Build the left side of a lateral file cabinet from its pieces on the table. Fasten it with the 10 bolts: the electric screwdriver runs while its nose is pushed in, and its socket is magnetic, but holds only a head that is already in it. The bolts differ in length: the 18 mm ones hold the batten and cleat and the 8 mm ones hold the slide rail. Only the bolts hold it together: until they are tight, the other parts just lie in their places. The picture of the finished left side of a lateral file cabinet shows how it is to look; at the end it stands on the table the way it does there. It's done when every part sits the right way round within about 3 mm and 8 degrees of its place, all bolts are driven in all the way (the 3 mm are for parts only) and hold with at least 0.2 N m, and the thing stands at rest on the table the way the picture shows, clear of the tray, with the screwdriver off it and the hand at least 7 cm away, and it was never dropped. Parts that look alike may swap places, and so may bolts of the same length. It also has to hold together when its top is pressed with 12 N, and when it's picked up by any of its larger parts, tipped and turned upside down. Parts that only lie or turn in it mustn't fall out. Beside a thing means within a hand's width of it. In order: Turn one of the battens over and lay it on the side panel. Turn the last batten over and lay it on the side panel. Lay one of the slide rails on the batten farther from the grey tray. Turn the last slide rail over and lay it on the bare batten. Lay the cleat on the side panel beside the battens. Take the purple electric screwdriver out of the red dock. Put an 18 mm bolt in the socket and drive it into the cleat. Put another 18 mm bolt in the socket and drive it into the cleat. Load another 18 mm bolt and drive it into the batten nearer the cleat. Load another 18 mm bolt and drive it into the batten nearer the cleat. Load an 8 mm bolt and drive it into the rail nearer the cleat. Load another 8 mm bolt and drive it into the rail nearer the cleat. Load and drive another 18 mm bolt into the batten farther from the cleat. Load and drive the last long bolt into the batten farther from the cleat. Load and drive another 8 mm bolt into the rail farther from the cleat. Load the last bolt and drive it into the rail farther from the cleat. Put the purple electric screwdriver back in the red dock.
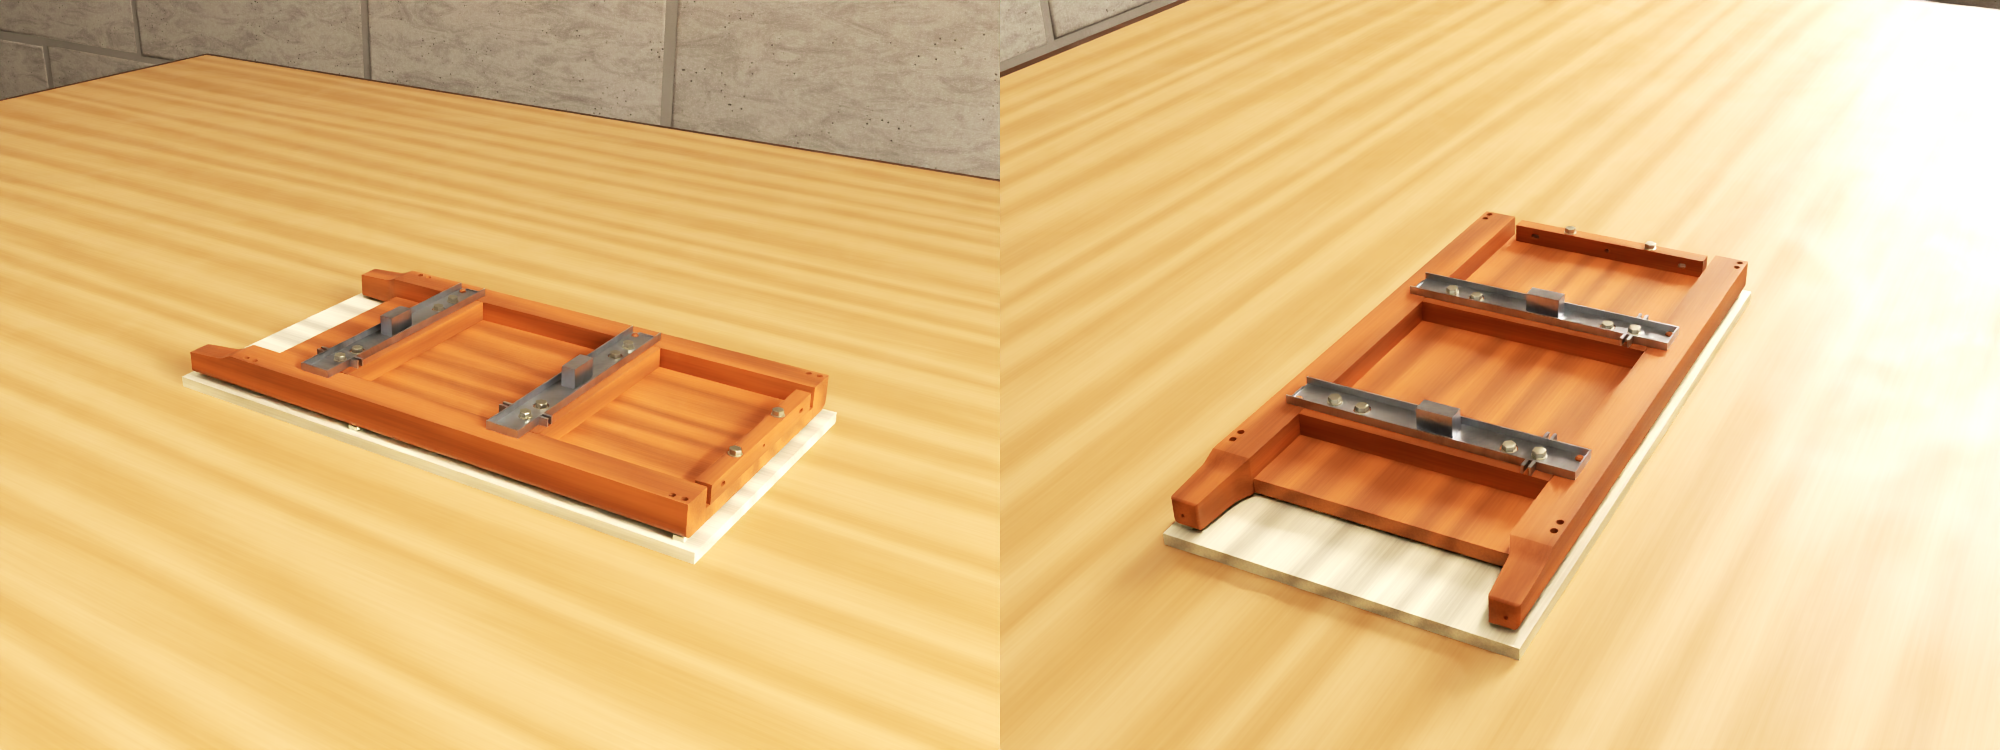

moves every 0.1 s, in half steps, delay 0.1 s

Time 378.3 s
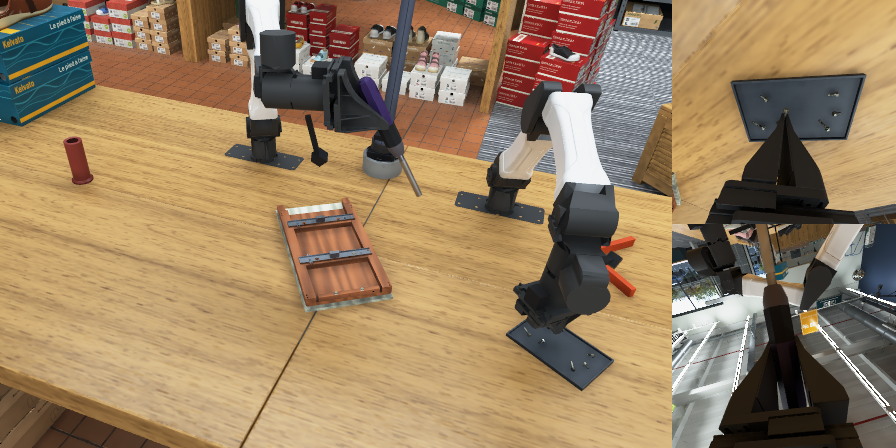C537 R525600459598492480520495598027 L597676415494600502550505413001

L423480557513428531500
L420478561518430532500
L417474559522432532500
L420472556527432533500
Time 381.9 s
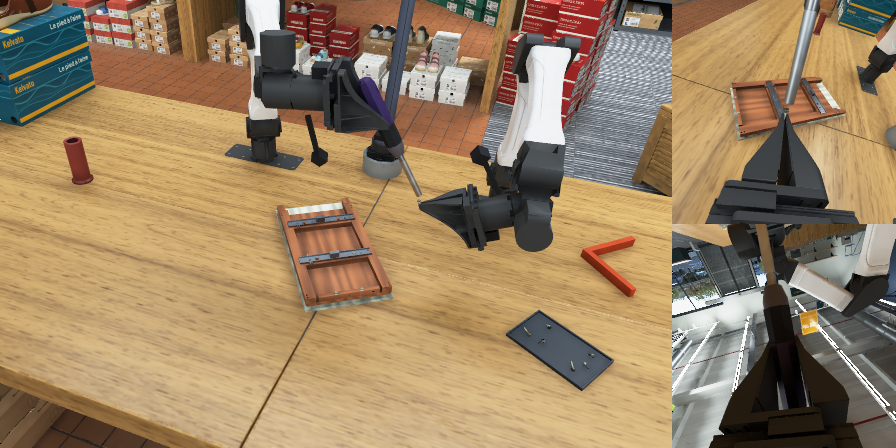C537 R525600459598492480520495598027 L541642453409537517515492599001

L500482500
L502484499
L502486499
L500486500
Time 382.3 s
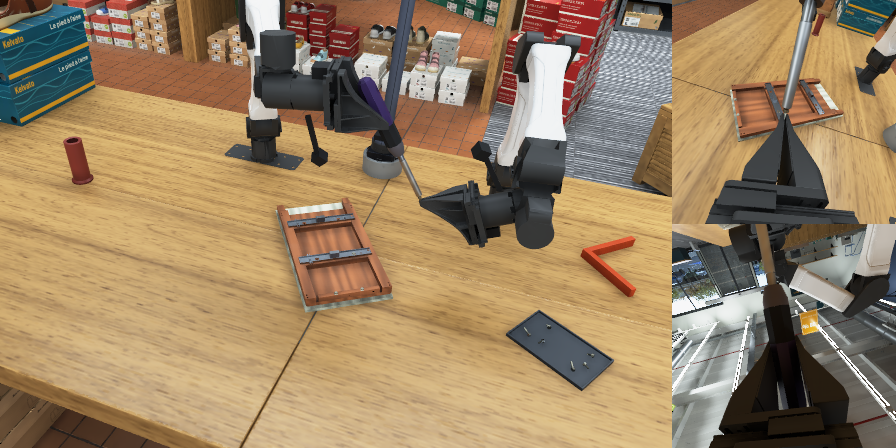C537 R525600459598492480520495598027 L541640453409537517515492599001

L497488499
L497490497
L496492499
L494490500
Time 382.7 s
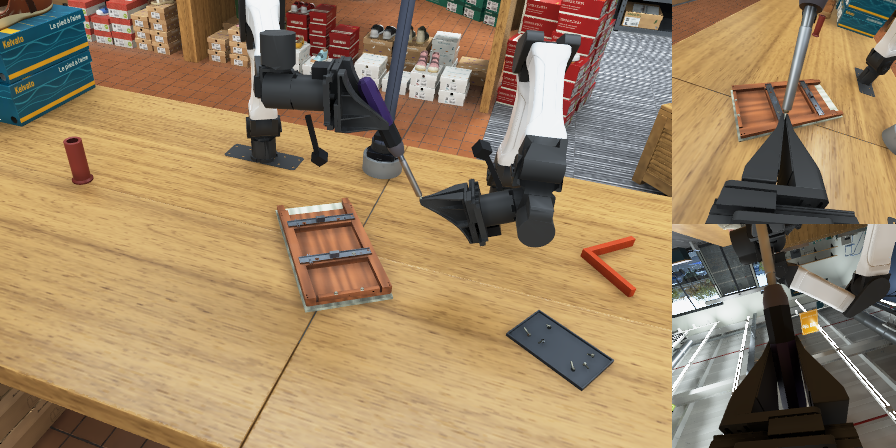C537 R525600459598492480520495598027 L541640453409537517515492599001

L492490501
R501472502489500498500 L492488501496500501500
R503478503491500499500 L492488503495500498500
R506484506493498498500 L497488503493502492500
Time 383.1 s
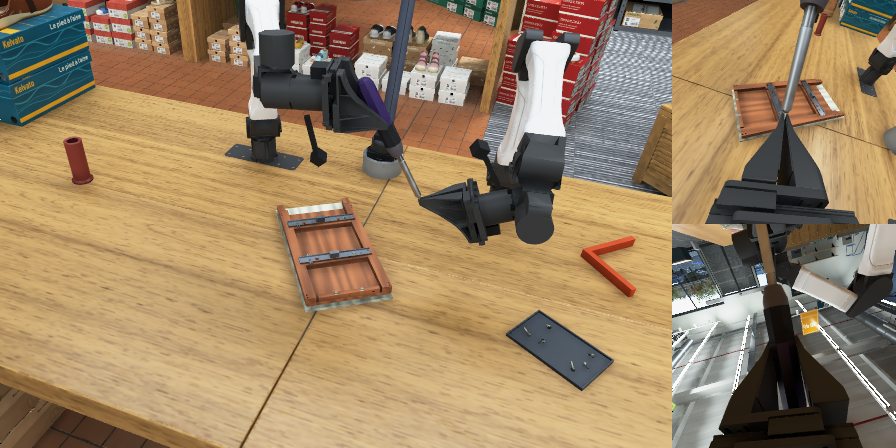C537 R525600458598492479520495598027 L540640453409539516514493599001

R506486504495498498500 L497486503493502487500
R504484505 L496482501493502486500
L498482501493502486500
R506482504 L498484501495502487500
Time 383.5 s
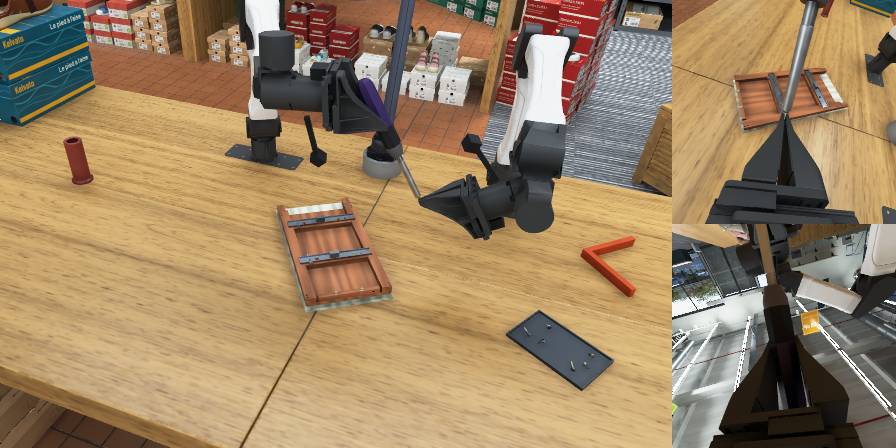C537 R525601458598492480520494598027 L540640453415550515514494599001

R506482504 L498484501495502493500
hold
L496484501497500503500
hold
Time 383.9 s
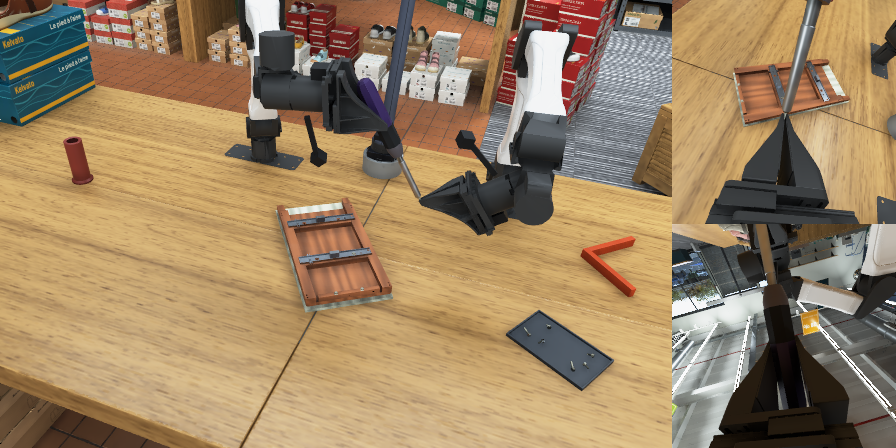C537 R525601458598492480520494598027 L541640453418556515514494599001

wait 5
R506482504493500498500
R506484504497506497500 L494480502496502508500
R508486506503514497500 L494476502
R508484506509524495500 L494476502497502510500
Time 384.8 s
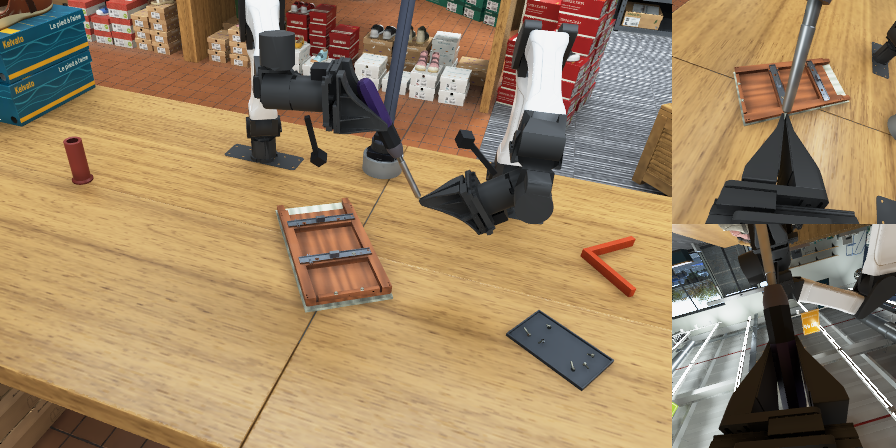C537 R525600458597492478521493598027 L541640453419556515513494599001

R508484504513530493500
R508482504514532493500
R508480506514534493500
R508480506514534493500
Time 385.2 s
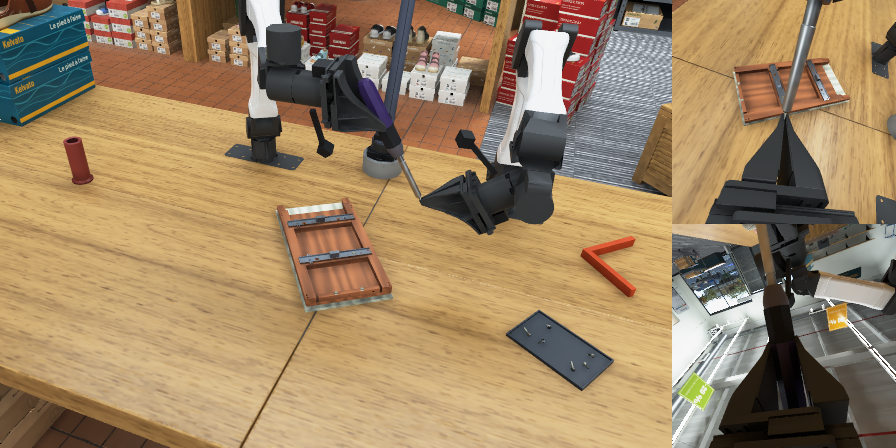C537 R525600458591493459539482590027 L541640454419556515513494599001

R508480506514534493500
R506478506516534492500
R506478506516534490500
R506478506516532490500
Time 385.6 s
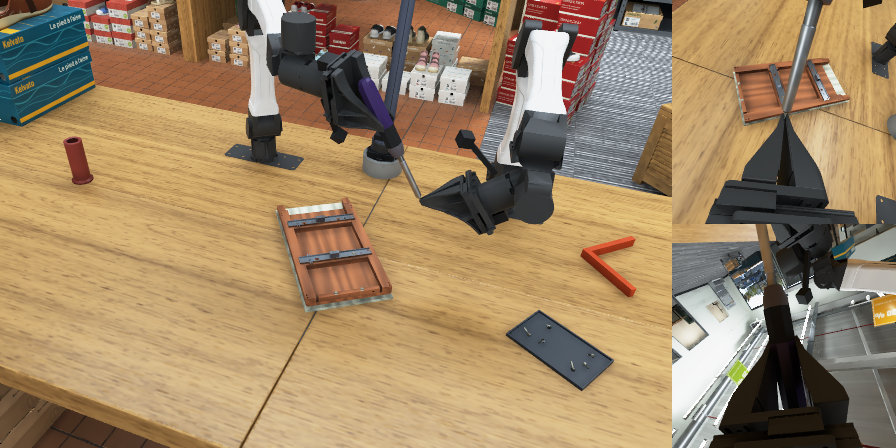C537 R525600457577498436560469574027 L541640454419556515513494599001

R508476506514530491500
R508478506514528491500
R506474506511526490500
R506474506506516492500
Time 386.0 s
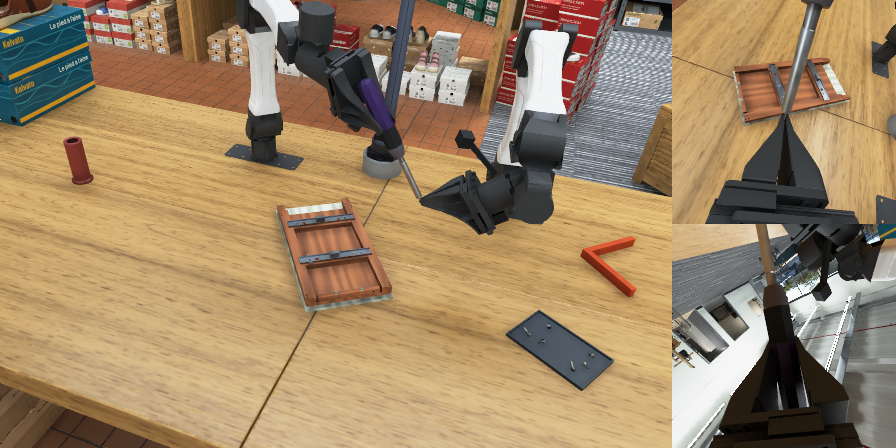C537 R525600457560506420574458552027 L541640454419557515513494599001

R506472506
R502456506488500491500 L496484499498502505500
R495436504481502490500 L499496498498500501500
R492422503478504487500 L502504499499500498500
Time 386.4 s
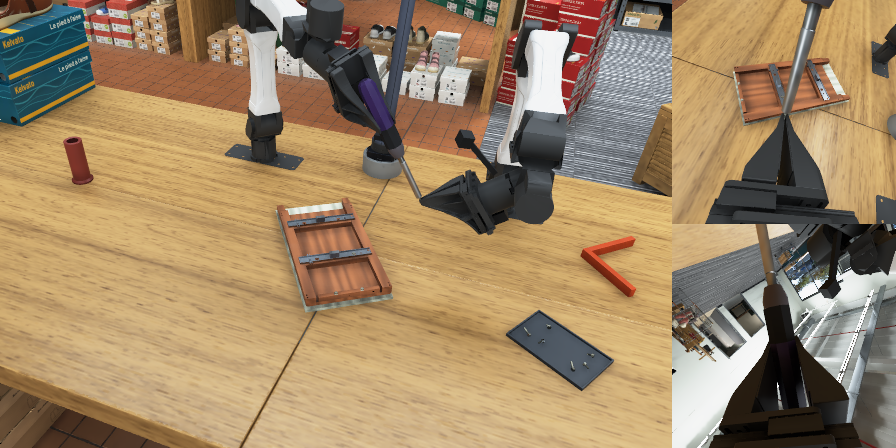C537 R524600456552509415578454543027 L541640453419557514513494599001

R493410505474504486500 L502510499501500496500
R493406505 L503510501500500494500
R491406503473504484500
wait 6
R493410505474502486500 L502508499501500496500
R496426506479502488500 L500500500500500500500
R500440506484500491500 L500494500499500503515
R496440506 L499494503499500503513
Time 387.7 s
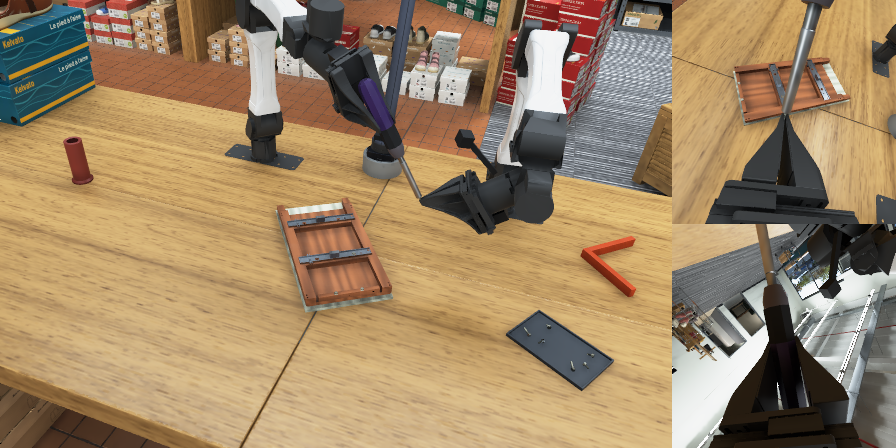C537 R524600457552509415578454543027 L541640453419557514513494599001

R495440504
R496436501
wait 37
L502494499
L518484498
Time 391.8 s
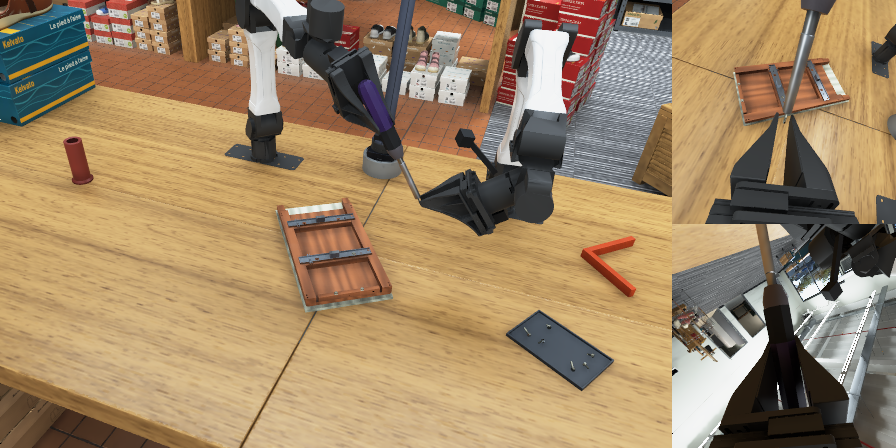C537 R524601457552510415578454543027 L541640453419557514513494599014

R496438501 L533474497498502501500
R486452497482504498500 L520484484482518496500
R473470489484508510500 L492506477461536491500
R452488479487514522500 L466530470447546489500
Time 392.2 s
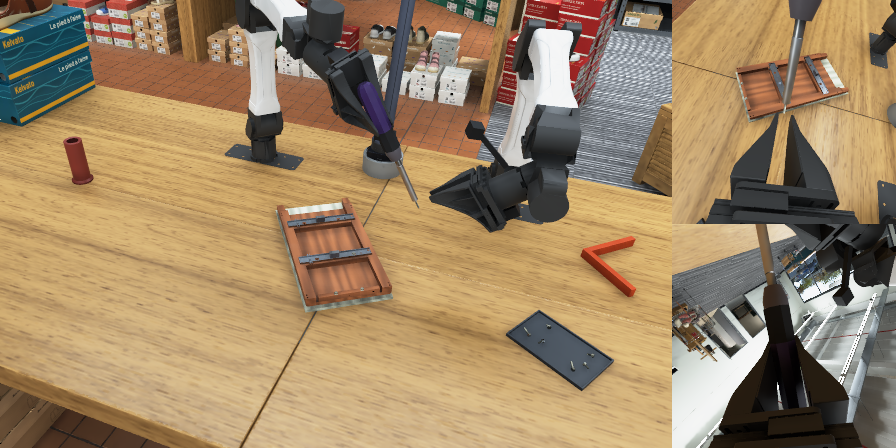C537 R522603456551512415580457541027 L544637452421559516521502598014

R435504472489516529500 L445546471441552489500
R429510472491516533500 L425554467436556489500
R432508476491514533500 L416556468435556491500
R444502480490510527500 L412554468436556493500
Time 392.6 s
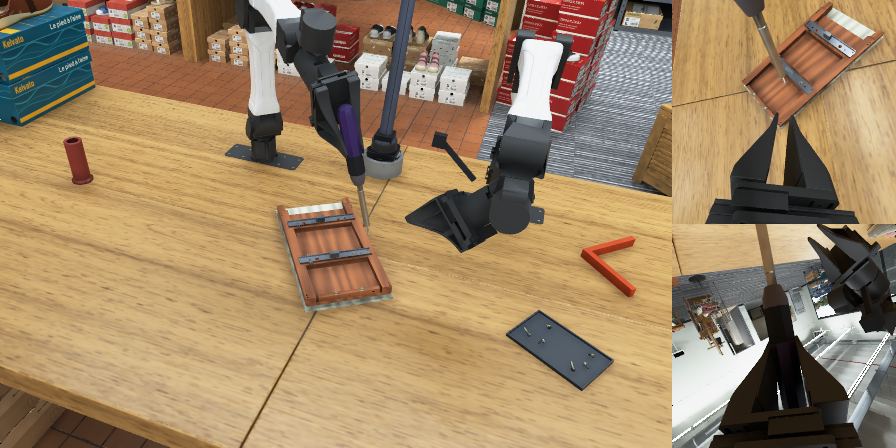C537 R509614453537528412592478532027 L533646446431571515555536576014

R455496482490506520500 L408552469439554494500
R469490485487504511500 L404548475441552496500
R479482488 L403546484442550497500
R487478492482502498500 L407544489446546498500
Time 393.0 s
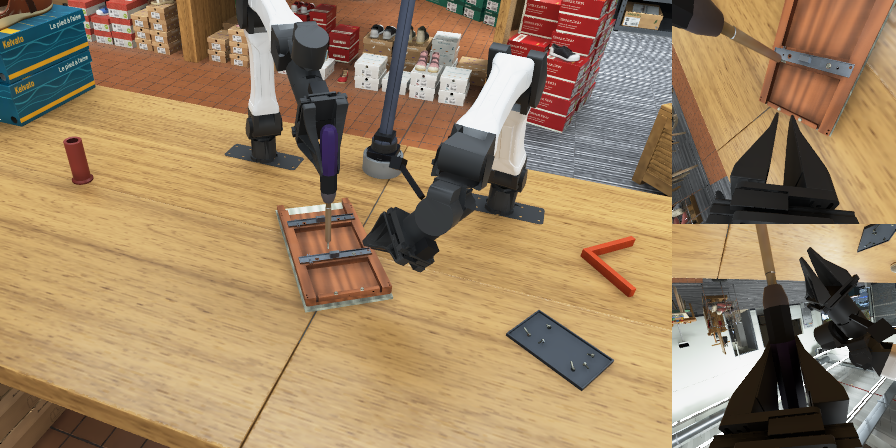C537 R501623452529538412596493528027 L514655441438578508576558530014

R489468493 L418542491455538499503
R495452491478500493500 L438542492468528499500
L458546496478518499493
L477550500
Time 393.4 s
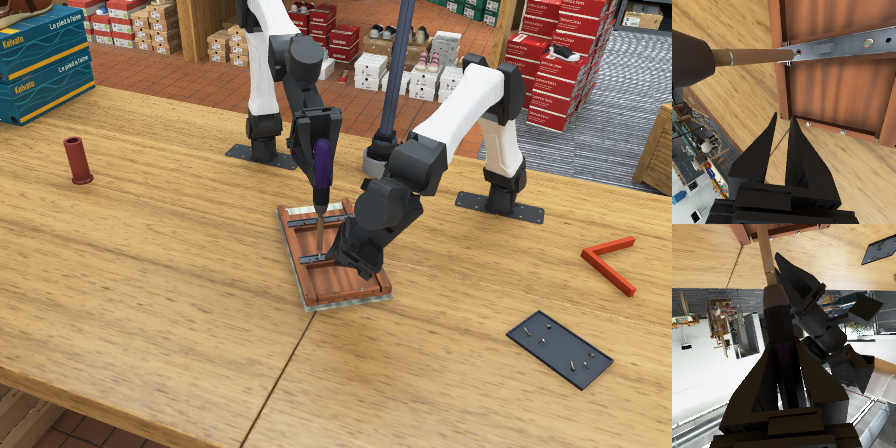C537 R498629454528540413596494528027 L500664440439579501579561495015

L491552499496504499500
L499548503
L500542500
L502528499
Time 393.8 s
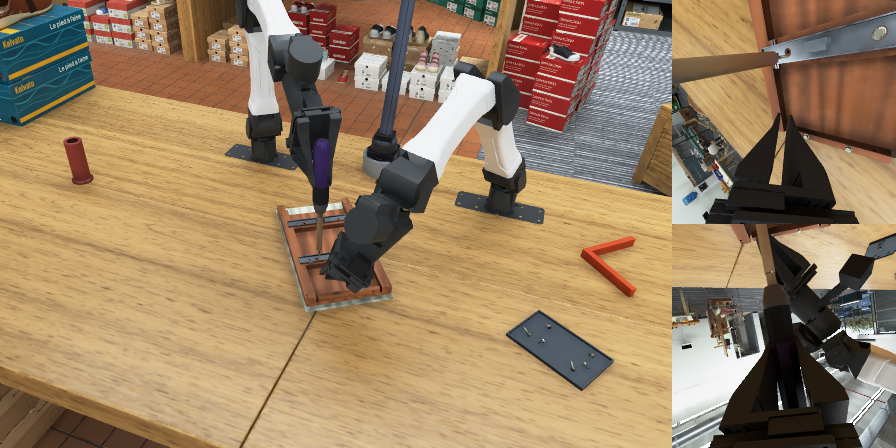C537 R498629453527540413596494527027 L498672440439579500579561491010

L503516501499500498503
L499510504
L502508499499500498496
hold
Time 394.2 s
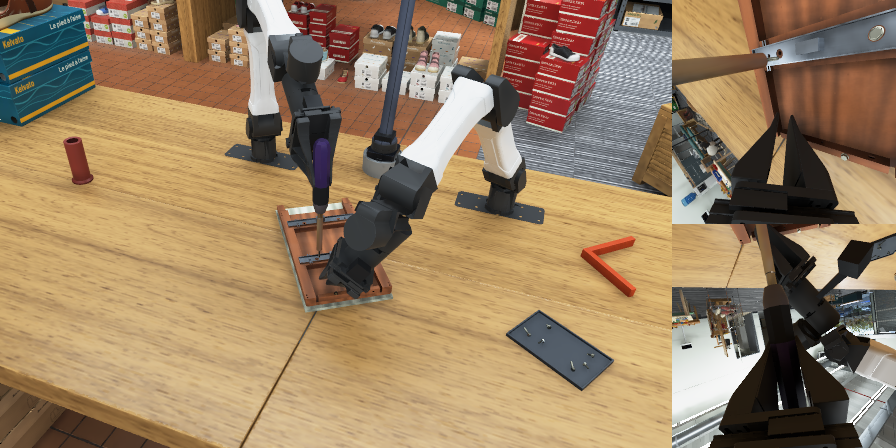C537 R498629453527540413596494527027 L498674440439579500579561491010

hold
hold
hold
L500506500
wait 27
R502436487
R499440490
R497446491
R499450490
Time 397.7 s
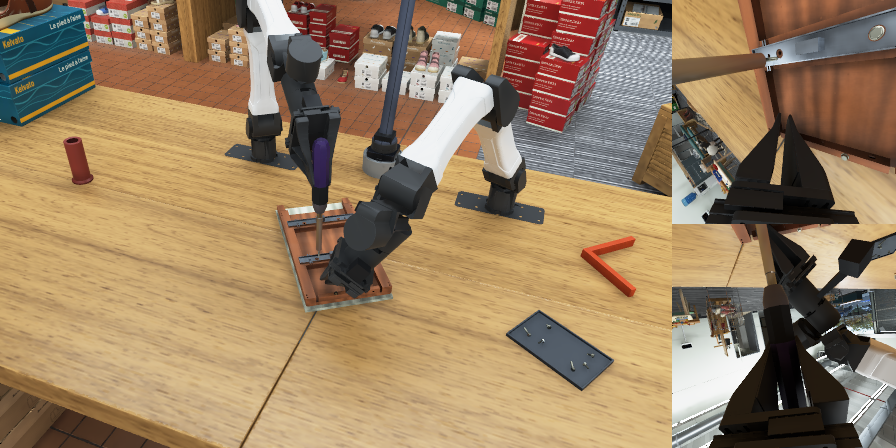C537 R497629454528539412596494527027 L498674440439579500579561491009

R502450489
R504450488
R503448486
R505446485
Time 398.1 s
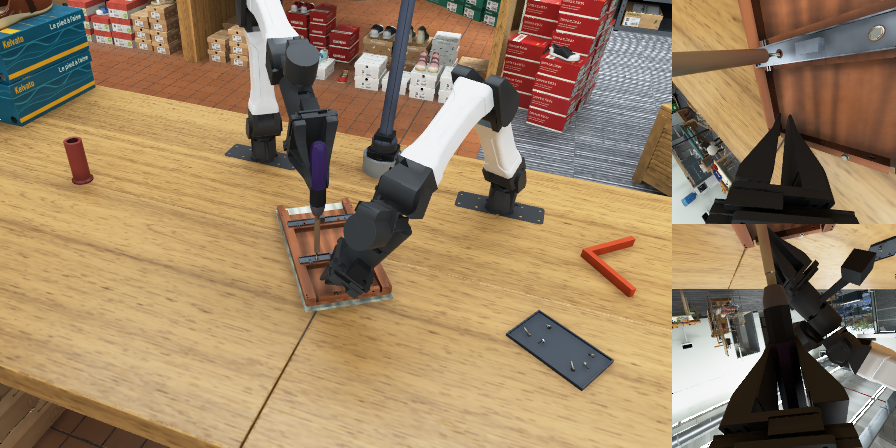C537 R497631454527539412596494527027 L498674440439579500579561491009

R505446485
hold
hold
hold
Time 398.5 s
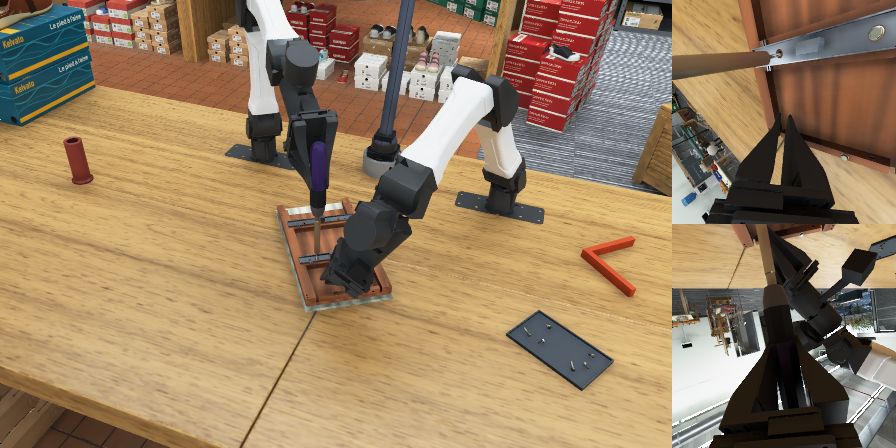C537 R497631454528539412596494527027 L498674440439579500579561491009

hold
hold
hold
hold
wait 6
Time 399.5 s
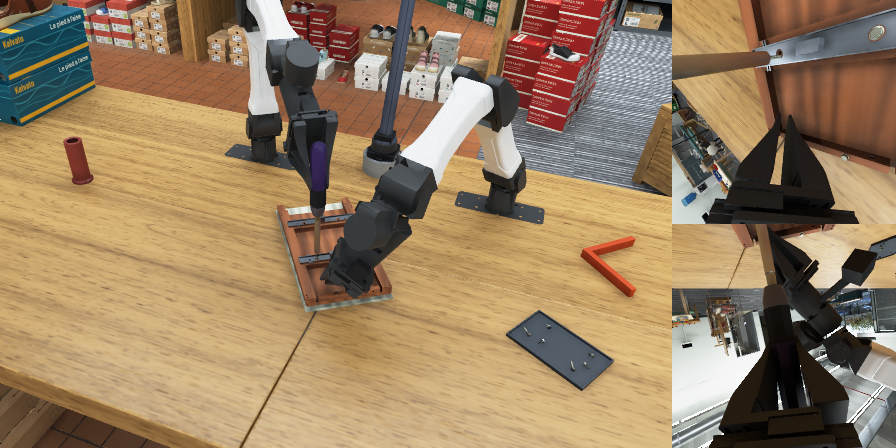C537 R497631454528539412596494527027 L498674440439579500579561491009

hold
hold
hold
hold
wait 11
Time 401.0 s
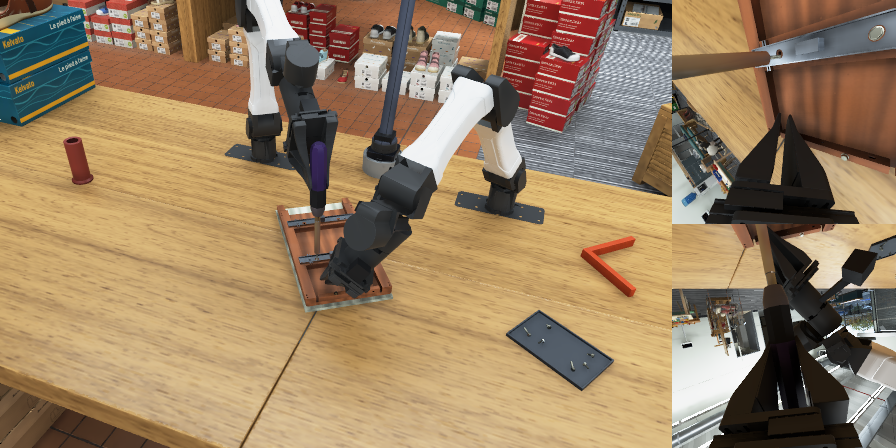C537 R497631454528539412596494527027 L498674440439579500579561491009

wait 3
R506446487
R507446489
R507444491
R508444493
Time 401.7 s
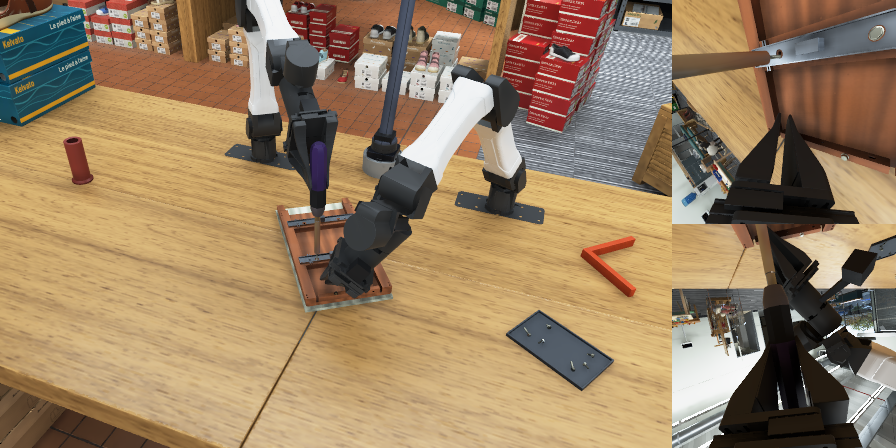C537 R497631454528539412596494527027 L498674440439579500579561491009

R508446493
R507446489
R507446485
R508448482
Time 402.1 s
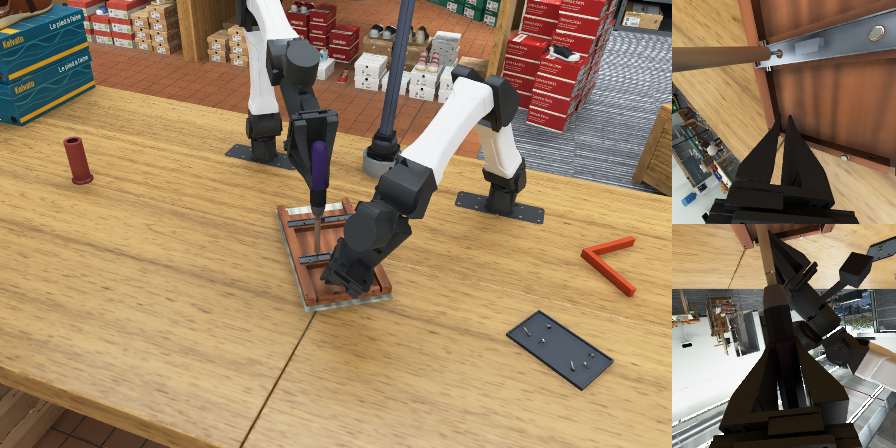C537 R497631455528539412596494528027 L498674440439579500579561491009

R508450480
R507450478
R508452480
R508452480
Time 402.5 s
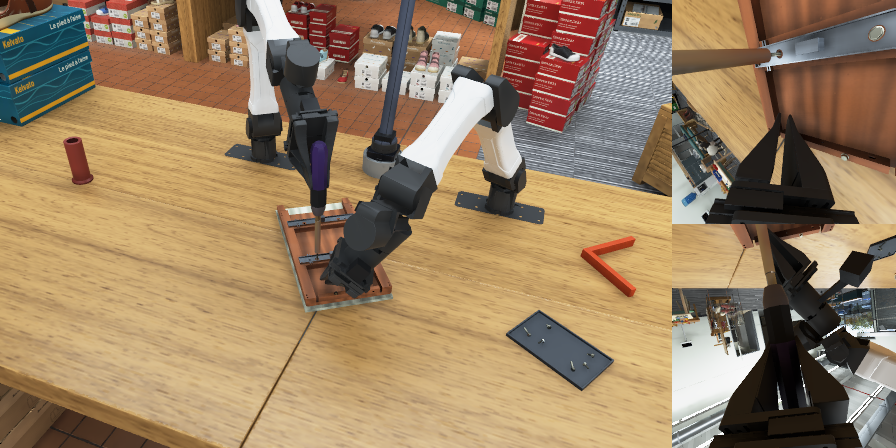C537 R497631455528538412596494527027 L498674440439579500579561491009

hold
hold
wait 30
R509454478
R509456478
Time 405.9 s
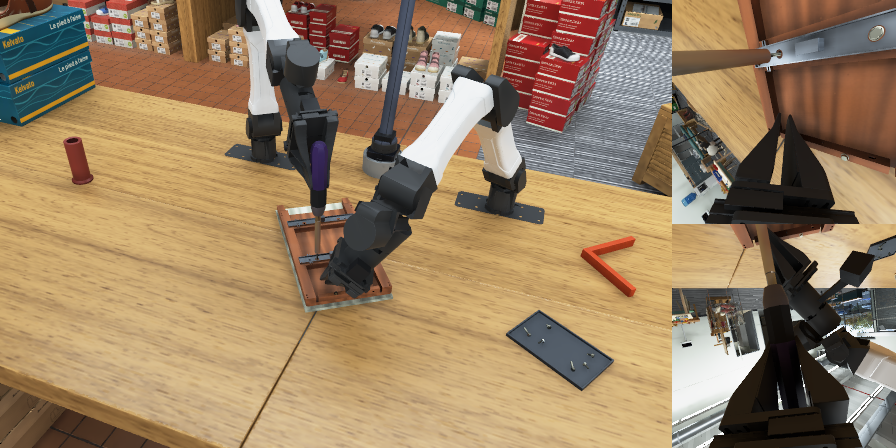C537 R497631455528538412596494527027 L498674440439579500579561491009

R507458478
hold
hold
hold
